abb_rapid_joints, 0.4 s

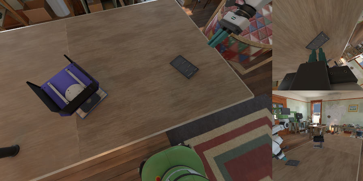R joints 78 79 -84 79 110 -102 108, 741 -323 124, -15 53 -84, -95 16 27, 12. Torso joints 363. Base. Head -20 68. Camera 495 176 498, 34 -13 -93, -34 -94 0
MoveAbsJ [77.8,78.5,-83.9,78.5,110.1,-101.8,107.8], vmax, fine, tool0;
g_MoveTo 11.5;
Set_torso [363.3];
Set_base [0.0,0.0,0.0];
Set_head [-20.1,68.5];

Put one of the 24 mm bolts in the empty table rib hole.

MoveAbsJ [76.0,70.5,-84.6,71.8,118.6,-105.2,81.3], vmax, fine, tool0;
Set_base [0.0,-0.1,0.0];
Set_head [-20.2,68.4];
